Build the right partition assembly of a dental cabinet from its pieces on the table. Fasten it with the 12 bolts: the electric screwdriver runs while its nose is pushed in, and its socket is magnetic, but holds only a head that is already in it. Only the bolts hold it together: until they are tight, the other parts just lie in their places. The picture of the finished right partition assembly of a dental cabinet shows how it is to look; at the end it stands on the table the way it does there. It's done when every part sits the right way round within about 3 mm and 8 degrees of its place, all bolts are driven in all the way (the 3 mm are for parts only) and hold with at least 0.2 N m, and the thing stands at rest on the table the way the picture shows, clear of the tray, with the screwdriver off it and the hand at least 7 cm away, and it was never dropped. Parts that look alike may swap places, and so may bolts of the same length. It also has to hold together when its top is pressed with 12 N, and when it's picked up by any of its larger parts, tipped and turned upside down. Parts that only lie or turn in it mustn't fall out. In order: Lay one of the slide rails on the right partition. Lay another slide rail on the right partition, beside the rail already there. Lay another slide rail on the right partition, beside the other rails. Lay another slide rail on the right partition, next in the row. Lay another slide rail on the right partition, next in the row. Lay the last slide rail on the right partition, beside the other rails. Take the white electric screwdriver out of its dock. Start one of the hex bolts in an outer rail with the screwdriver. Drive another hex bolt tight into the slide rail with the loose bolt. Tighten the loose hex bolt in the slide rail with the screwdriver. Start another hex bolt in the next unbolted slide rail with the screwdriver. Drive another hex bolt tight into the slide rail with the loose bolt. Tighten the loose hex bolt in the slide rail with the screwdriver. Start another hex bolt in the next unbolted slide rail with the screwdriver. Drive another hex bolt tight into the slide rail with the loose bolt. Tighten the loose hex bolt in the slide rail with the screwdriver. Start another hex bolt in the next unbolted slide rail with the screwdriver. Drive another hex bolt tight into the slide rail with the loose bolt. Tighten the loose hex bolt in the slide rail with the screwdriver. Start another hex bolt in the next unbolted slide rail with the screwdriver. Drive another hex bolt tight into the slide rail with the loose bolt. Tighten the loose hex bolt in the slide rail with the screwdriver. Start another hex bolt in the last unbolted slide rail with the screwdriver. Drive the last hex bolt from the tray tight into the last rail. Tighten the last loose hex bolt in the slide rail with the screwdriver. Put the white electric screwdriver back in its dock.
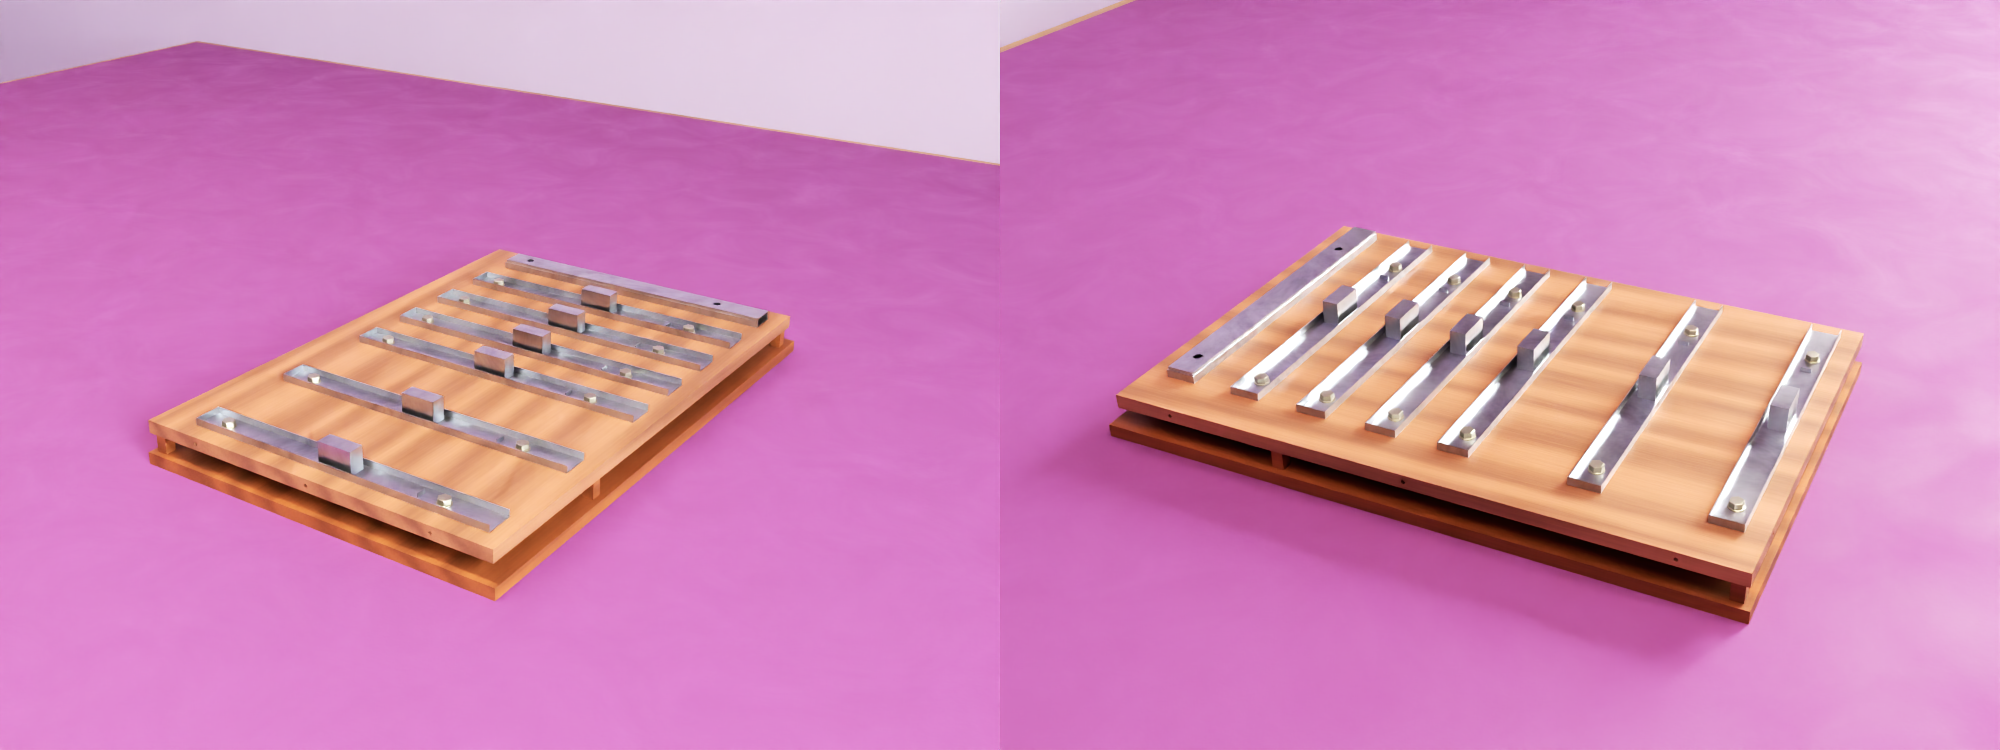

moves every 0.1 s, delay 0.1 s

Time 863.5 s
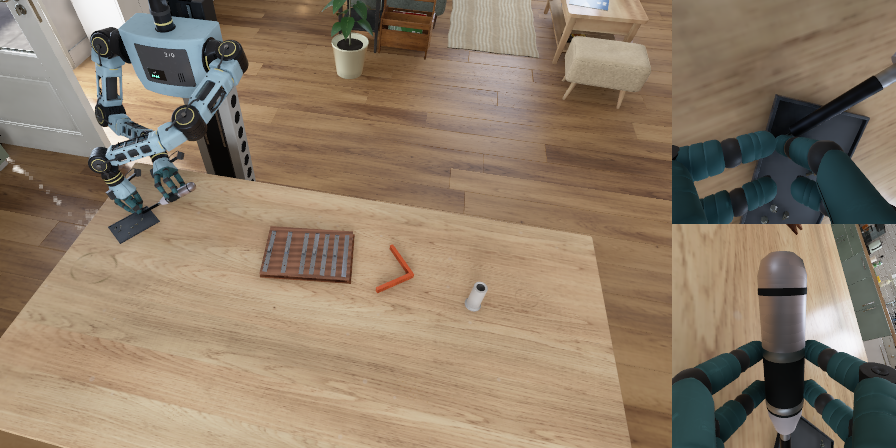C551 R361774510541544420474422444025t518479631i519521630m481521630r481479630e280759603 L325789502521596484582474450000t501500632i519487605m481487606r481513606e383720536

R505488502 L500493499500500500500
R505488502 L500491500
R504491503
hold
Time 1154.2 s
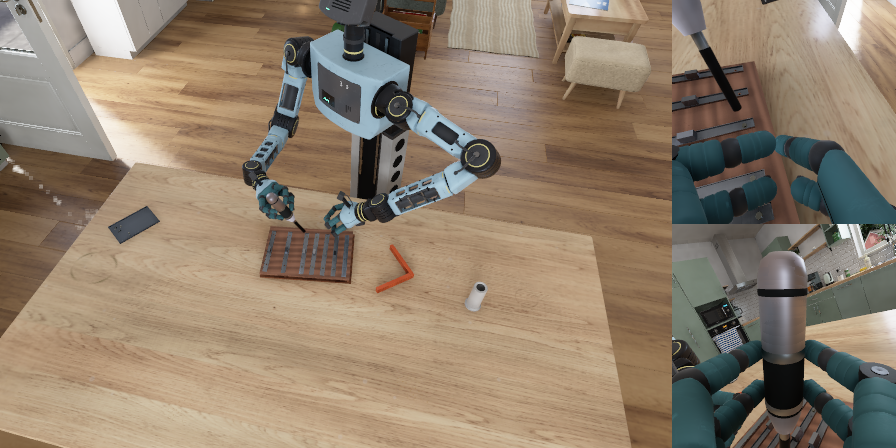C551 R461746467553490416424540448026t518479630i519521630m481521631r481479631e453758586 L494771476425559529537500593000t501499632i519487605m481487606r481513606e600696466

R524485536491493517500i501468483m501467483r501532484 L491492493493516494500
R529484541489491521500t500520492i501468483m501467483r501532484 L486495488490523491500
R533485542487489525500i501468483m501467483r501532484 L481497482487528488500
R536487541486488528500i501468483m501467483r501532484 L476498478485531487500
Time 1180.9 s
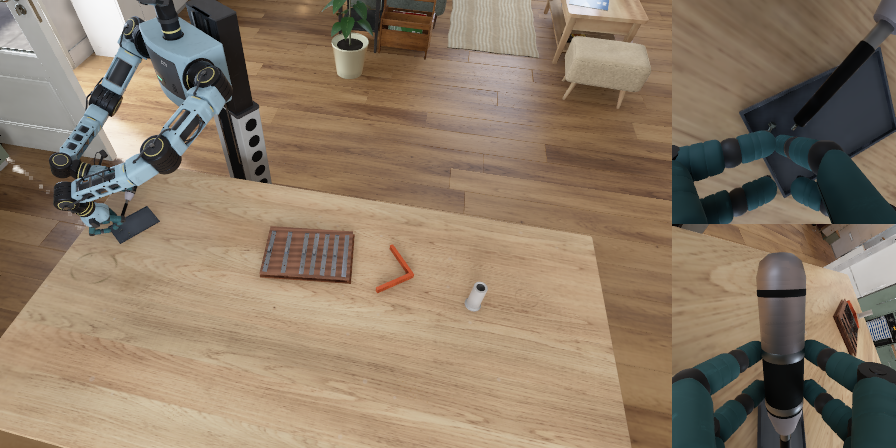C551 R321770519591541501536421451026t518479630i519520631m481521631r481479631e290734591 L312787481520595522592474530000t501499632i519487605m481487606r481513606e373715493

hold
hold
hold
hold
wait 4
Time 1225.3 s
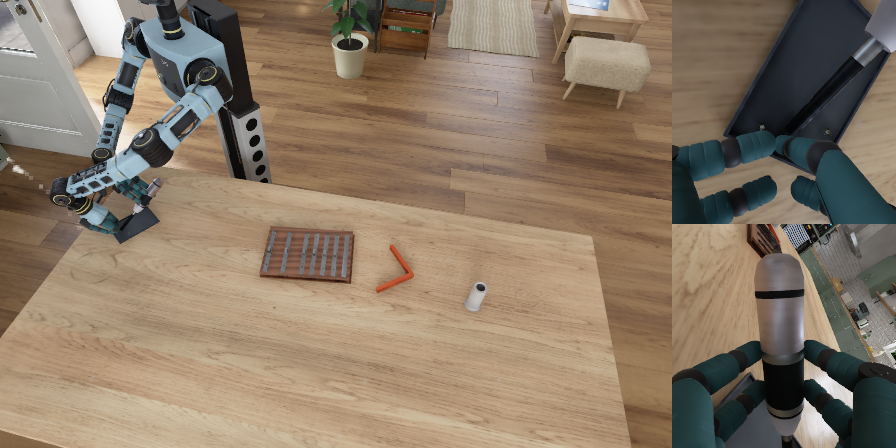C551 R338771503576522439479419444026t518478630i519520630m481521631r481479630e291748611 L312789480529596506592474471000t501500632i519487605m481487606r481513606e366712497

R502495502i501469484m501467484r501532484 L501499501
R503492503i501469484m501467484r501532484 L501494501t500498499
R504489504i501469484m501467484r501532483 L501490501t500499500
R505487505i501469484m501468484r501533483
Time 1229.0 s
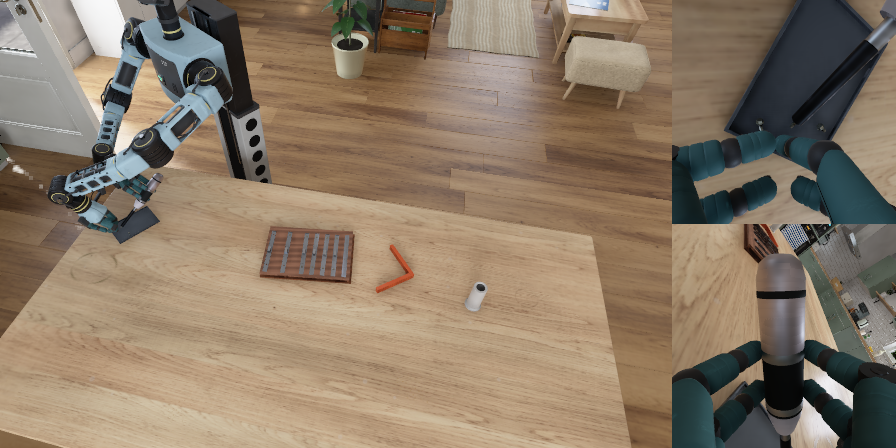C551 R339766505576522439479420444026t518478630i519520630m481521631r481479631e289748613 L312787480529596507592474471000t501500632i519487605m481487606r481513606e367711496

Ri501469484m501468484r501533483
Ri501469484m501468484r501533483
Ri501469484m501468484r501533483
Ri501469484m501468484r501533483
Ri501469484m501468484r501533483
Ri501469484m501468484r501533483
Ri501469484m501468484r501533483
Ri501469485m501468484r501533483
Ri501469485m501468484r501533483
Ri501469484m501468484r501533483
Ri501469484m501468484r501533483
Ri501469484m501468484r501533483
Ri501469484m501468484r501533483
Ri501469484m501468484r501533483
Ri501469484m501468484r501533483
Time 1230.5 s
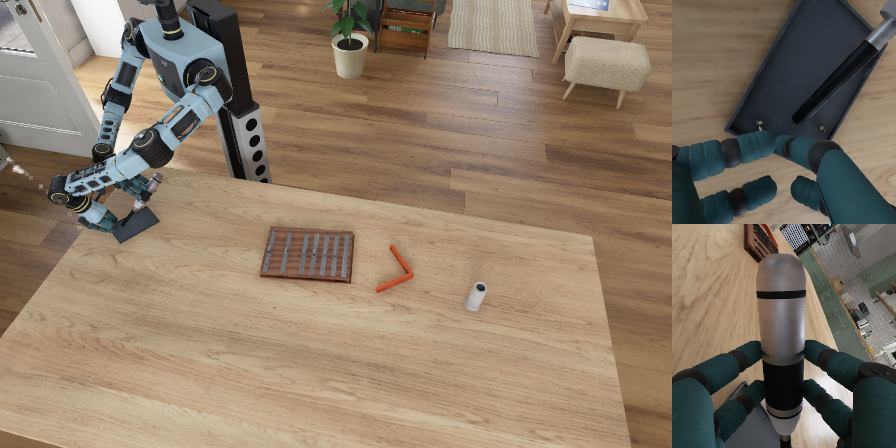C551 R339766505576522439479420444026t518478630i519520630m481521631r481479631e289748613 L312787480529596507592474471000t501500632i519487605m481487606r481513606e367711496

Ri501469485m501468484r501533484
Ri501469485m501467484r501533484
Ri501469484m501467484r501533483
Ri501469485m501468484r501533483
Ri501469485m501468484r501533483
Ri501469485m501468484r501533483
Ri501469485m501468484r501533483
Ri501469485m501468484r501533483
Ri501469485m501468484r501533483
Ri501469485m501468484r501533483
Ri501469485m501468484r501533483
Ri501469485m501468484r501533483
Ri501469485m501468484r501533483
Ri501469485m501468484r501533483
R500496501i501469485m501468484r501533483 L501496501
R500490502i501469485m501468484r501533483 L501491501
R502484509502502497500i501469485m501468484r501533483 L504487500503495502500
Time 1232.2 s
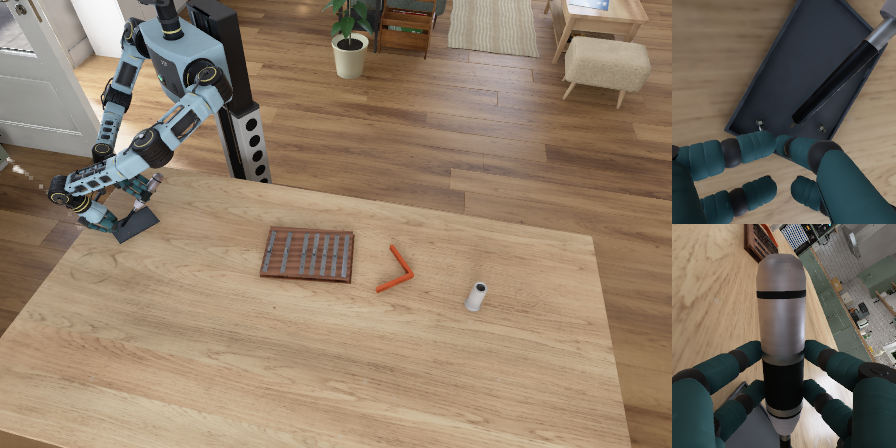C551 R339766505576522439479420444026t518478630i519520630m481521631r481479631e289748613 L312786480529596507592474471000t501500632i519487605m481487606r481513606e367711496

R505478519504504492500i501469485m501468484r501533483e488498518 L509486499507489505500
R509471528508507485500i501469485m501468484r501533483 L517486497512481508500
R512463532513510477500i501469485m501468484r501533483 L526485496516474510500
R510459521516513471500i501469485m501468484r501533483 L534485494519469512500e561501474
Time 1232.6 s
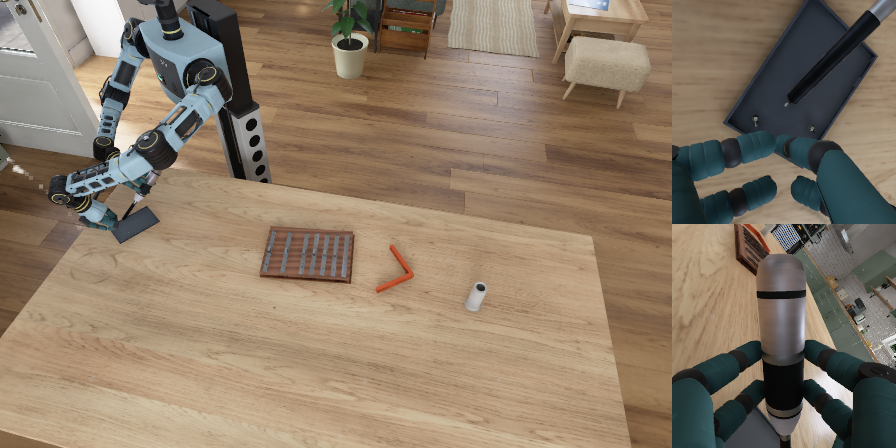C551 R340760509575519437471424441026t518478630i519520630m481521631r481479631e285747618 L314782479523596515596480479000t501500632i519487605m481487606r481513606e373709491

R507459501518514467500i501469485m501468484r501533483 L541486492520467513500
R500464477517514467500i501469485m501468484r501533483 L545487491521467514500
R494470457516513469500i501469485m501468484r501533483 L548488490522466514500
R488477444515512473500i501469485m501467484r501533483 L549490490522466514500
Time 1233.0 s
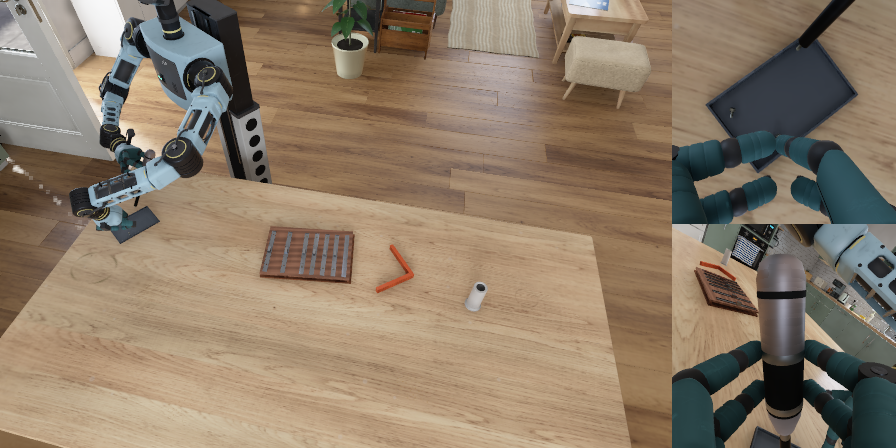C551 R342747511569508428439452436026t518478630i519520631m481521631r481479631e283746623 L325778477500592540599495512000t501500632i519487605m481487606r481513606e396710483

R484483439513511477500i501469485m501467484r501533483 L549491490522466514500
R482489438511510480500i501469485m501467484r501533483e519492451 L545493492521467514500
R480493438510509482500i501469485m501467484r501533483 L541495493521467513500
R481495444508507485500i501469485m501467484r501533483 L533497495519470512500
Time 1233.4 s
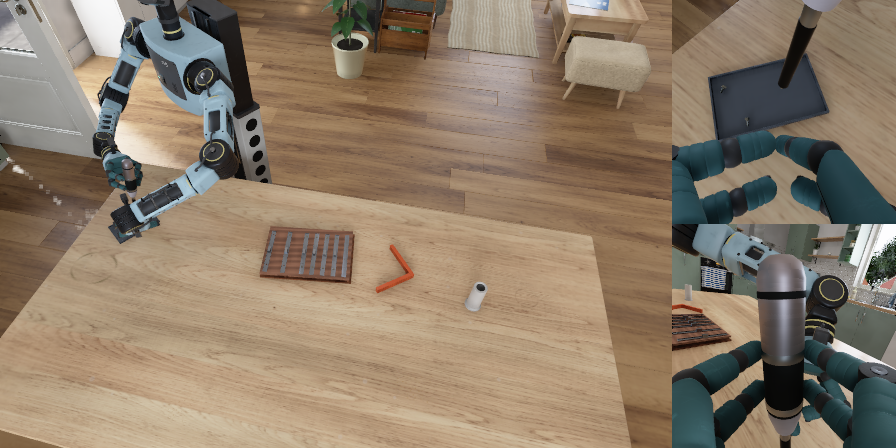C551 R337741490561501421422483440026t518478630i519520631m481521631r481479631e287745609 L340774473467578554587503549000t501500632i519487605m481487606r481513606e421711484

R484497453506506489500i501469485m501467484r501533483 L525498496516475510500
R489498468504505493500i501469485m501467484r501533483 L515499498511482507500
Ri501469485m501467484r501533483 L508499500
R497499495i501469485m501467484r501533483 L503499501503496502500
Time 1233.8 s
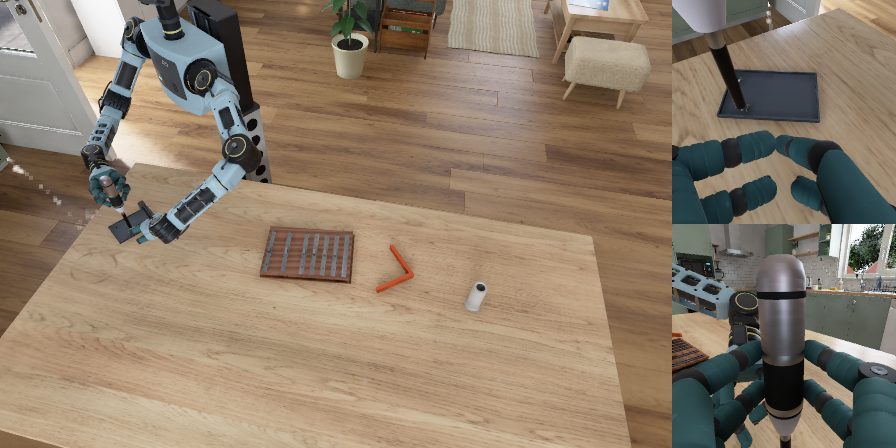C551 R331740473556499417417500444026t518478630i519520631m481521631r481479631e295742596 L348773471442562553569501573000t501500632i519487605m481487606r481513606e435709488

Ri501469485m501467484r501533483
Ri501469485m501467484r501533483
Ri501469485m501467484r501533483
Ri501469485m501467484r501533483
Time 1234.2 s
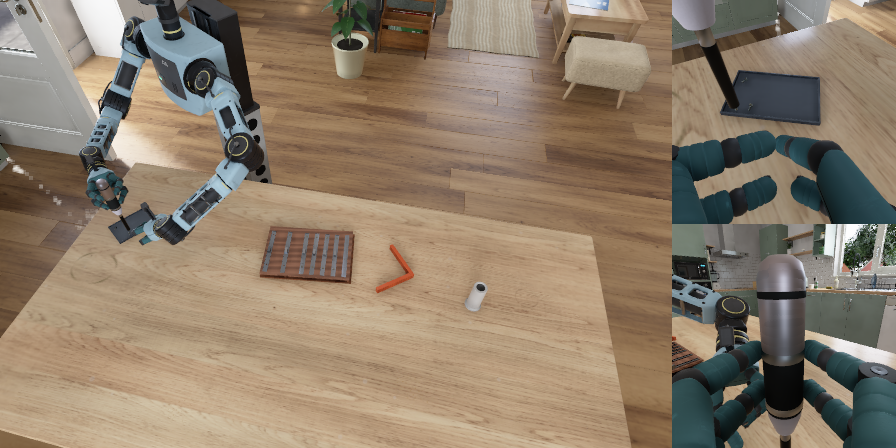C551 R330740472554499416416501446026t518478630i519520631m481521631r481479631e296741594 L349773471439559553566500575000t501500632i519487605m481487606r481513606e436709489

Ri501469485m501467484r501533483 L500499502
Ri501469485m501467484r501533483 B497504500
Ri501469485m501467484r501533483 B493510500
Ri501469485m501467484r501533483 B489517500
Ri501469485m501467484r501533483 B485524500
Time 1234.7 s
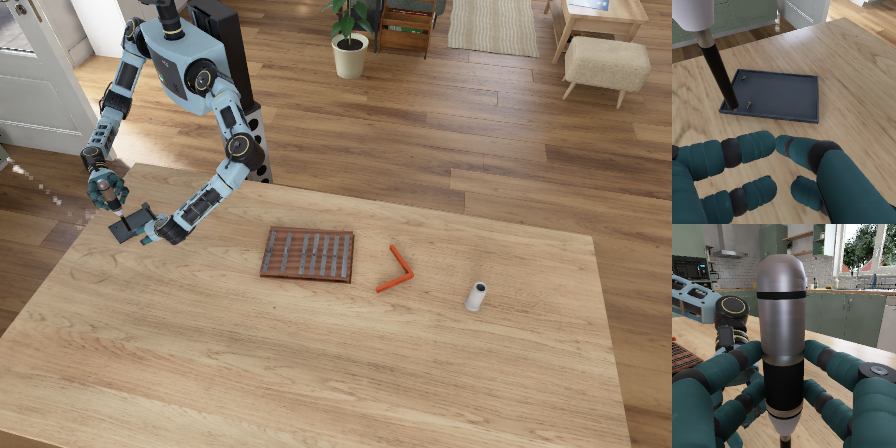C551 R332740471554499416416501446026t518478630i519520631m481521631r481479631e298741594 L351773471440560553566500575000t501500632i519487605m481487606r481513606e439709488

Ri501469485m501467484r501533483 B480530500
Ri501469485m501467484r501533483 B476535500
Ri501469485m501467484r501533483 B473540500
Ri501469485m501467484r501533483 B470545500
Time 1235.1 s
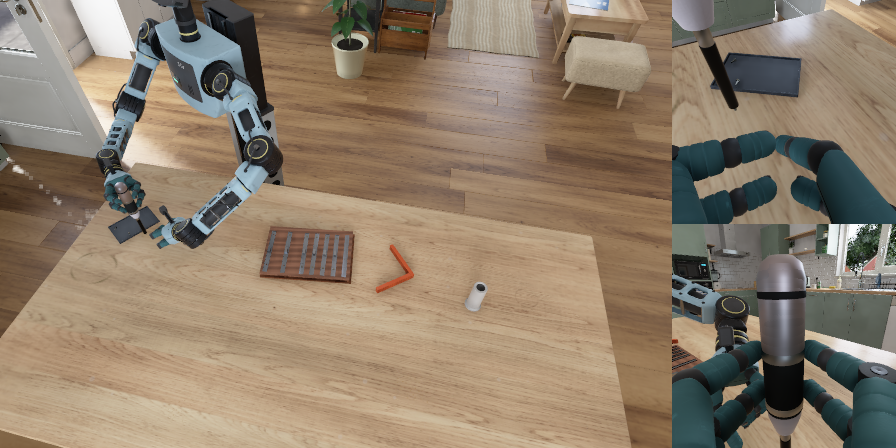C551 R347740468554499416416501446026t518478630i519520631m481521631r481479631e313741591 L366773467440559553566500575000t501500632i519487605m481487606r481513606e454709485

Ri501469485m501467484r501533483 B468550500
Ri501469485m501467484r501533483 B466553500
Ri501469485m501467484r501533483 B464555500
Ri501469485m501467483r501533483 B462557500
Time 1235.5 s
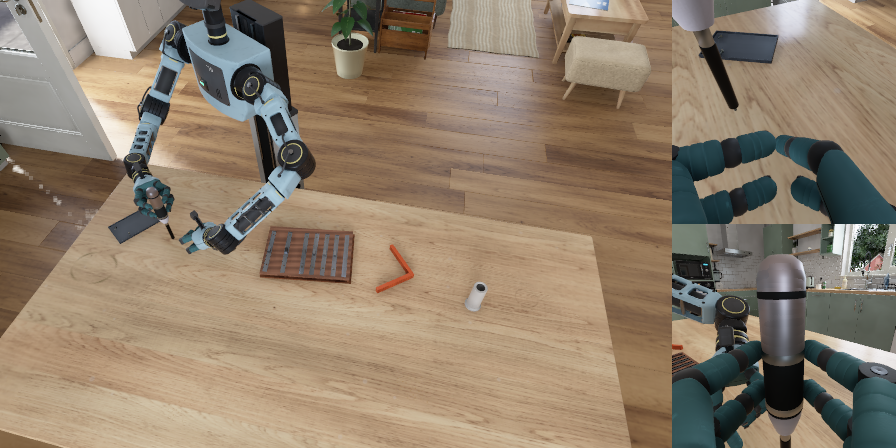C551 R373740462554499416416501446026t518478630i519520631m481521631r481479631e338741585 L391773461440559553566500575000t501500632i519487605m481487606r481513606e479709479

Ri501469485m501467483r501533483 B462558500
Ri501469485m501467484r501533483 B462558500
Ri501469485m501467484r501533483 B462557500
Ri501469485m501467483r501533483 B463556500
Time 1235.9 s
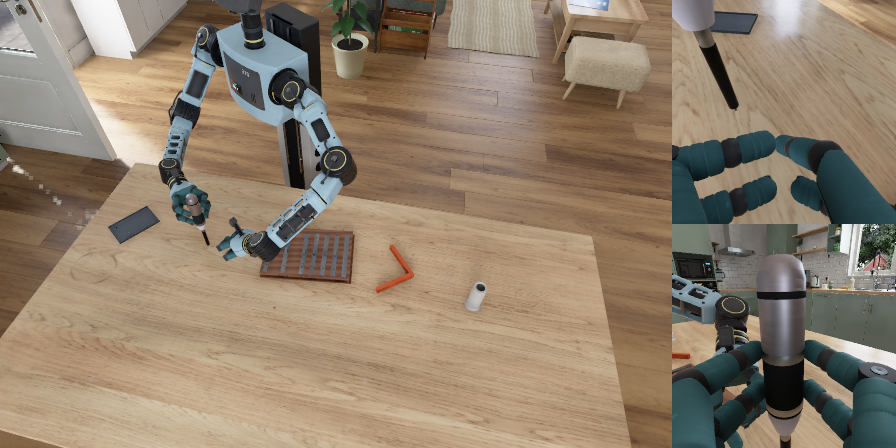C551 R403740455554499416416501446026t518478630i519520631m481521631r481479631e368741578 L421773455439559553566500575000t501500632i519487605m481487606r481513606e508709473

Ri501469485m501467483r501533483 B464554500
Ri501469485m501467483r501533483 B466551500
Ri501469485m501467483r501533483 B469547500
Ri501469485m501467483r501533483 B472542500
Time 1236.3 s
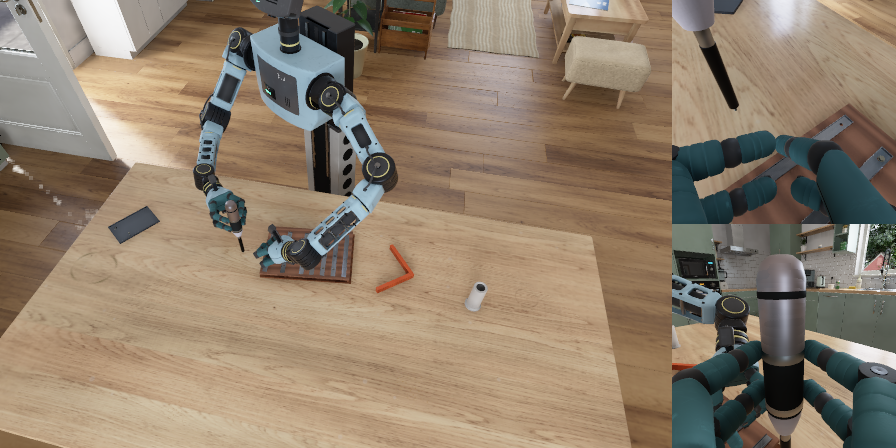C551 R431740449554499416416501446026t518478630i519520631m481521631r481479631e396741572 L449773449439559553566500575000t501500632i519487605m481487606r481513606e536709466

Ri501469485m501467483r501533483 B475537500
Ri501469485m501467483r501533483 B479532500
Ri501469485m501467483r501533483 B483527500
Ri501469485m501467483r501533483 B487521500
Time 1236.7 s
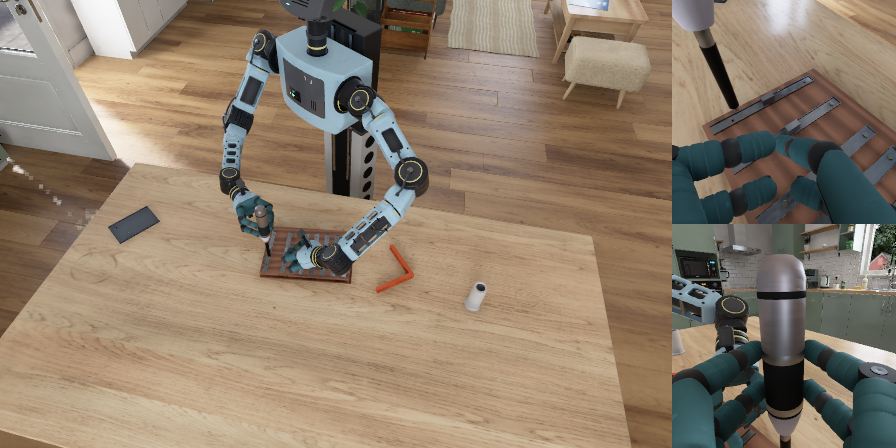C551 R451740445554499416416501446026t518478630i519520631m481521631r481479631e416741568 L469773444439559553566500575000t501500632i519487605m481487606r481513606e556709462

Ri501469485m501467483r501533483 B491514499
Ri501469485m501467483r501533483 B495506499
Ri501469485m501467483r501533483
Ri501469485m501467483r501533483
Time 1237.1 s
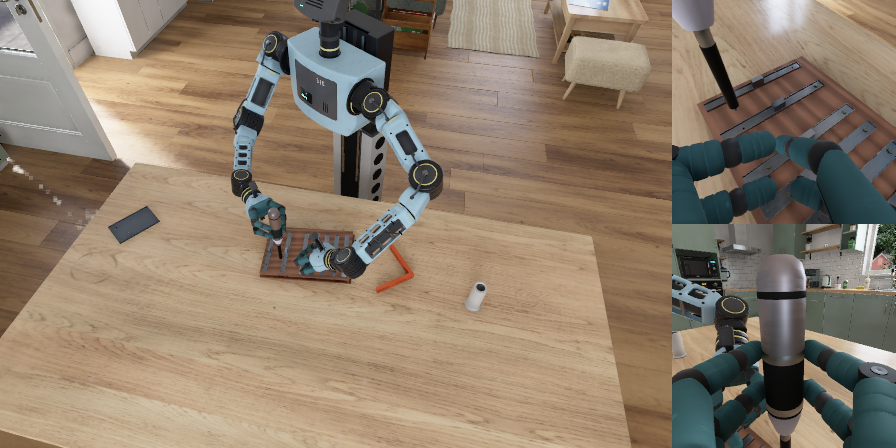C551 R458740443554499416416501446026t518478630i519520631m481521631r481479631e423741566 L477773442439559553566500575000t501500632i519487605m481487606r481513606e564709460

Ri501469485m501467483r501533483
Ri501469485m501467483r501533483
Ri501469485m501467483r501533483
Ri501469485m501467483r501533483
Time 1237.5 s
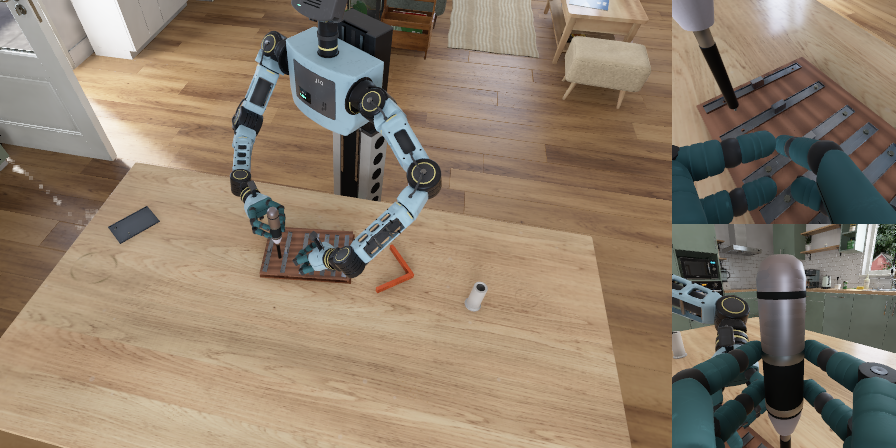C551 R458740443554499416416501446026t518478630i519520631m481521631r481479631e423741566 L476773443440559553566500575000t501500632i519487605m481487606r481513606e564709460

Ri501469485m501467483r501533483
Ri501469485m501467483r501533483
Ri501469485m501467483r501533483
Ri501469485m501467483r501533483
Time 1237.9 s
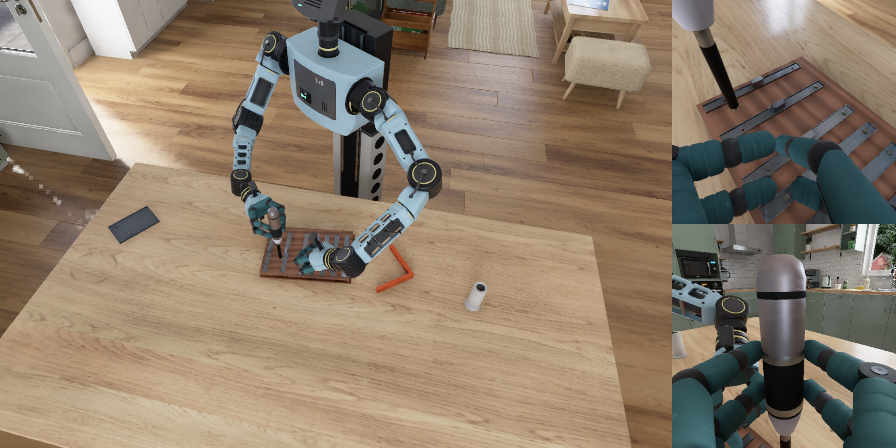C551 R458740443554499416416501446026t518478630i519520631m481521631r481479631e423741566 L476773443440559553566500575000t501500632i519487605m481487606r481513606e564709460

Ri501469485m501467483r501533483
Ri501469485m501467483r501533483
Ri501469485m501467483r501533483
Ri501469485m501467483r501533483
Ri501469485m501467483r501533483
Ri501469485m501467483r501533483
Ri501469485m501467483r501533483
Ri501469485m501467483r501533483
Ri501469485m501467483r501533483
Ri501469485m501467483r501533483
Ri501469485m501467483r501533483
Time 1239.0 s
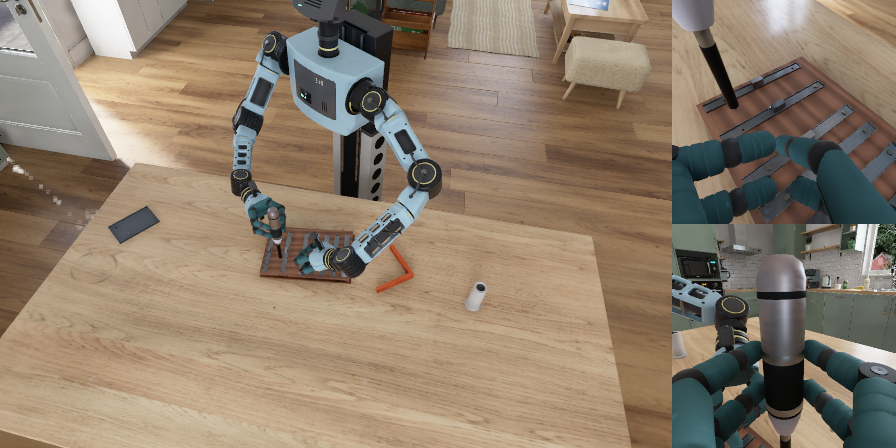C551 R458740443554499416416501446026t518478630i519520631m481521631r481479631e423741566 L476773443440559553566500575000t501500632i519487605m481487606r481513606e564709460

Ri501469485m501467483r501533483
Ri501469485m501467483r501533483
Ri501469485m501467483r501533483
Ri501469485m501467483r501533483
Ri501469485m501467483r501533483
Ri501469485m501467483r501533483
Ri501469485m501467483r501533483
Ri501469485m501467483r501533483
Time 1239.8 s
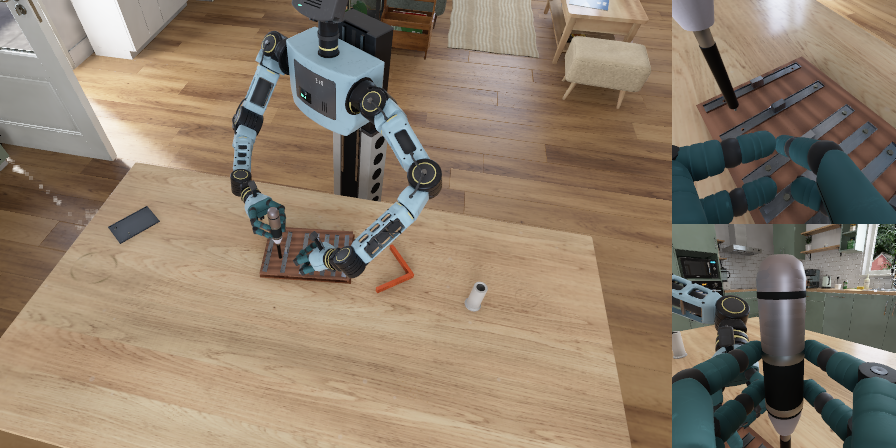C551 R458740443554499416416501446026t518478630i519520631m481521631r481479631e423741566 L476773443440559553566500575000t501500632i519487605m481487606r481513606e564709460

Ri501469485m501467483r501533483
Ri501469485m501467483r501533483
Ri501469485m501467483r501533483
Ri501469485m501467483r501533483
Ri501469485m501467483r501533483
Ri501469485m501467483r501533483
Ri501469485m501467483r501533483
Ri501469485m501467483r501533483
Ri501469485m501467483r501533483
Ri501469485m501467483r501533483
Ri501469485m501467483r501533483
Ri501469485m501467483r501533483
Ri501469485m501467483r501533483
Ri501469485m501467483r501533483
Ri501469485m501467483r501533483
Ri501469485m501467483r501533483
Ri501469485m501467483r501533483
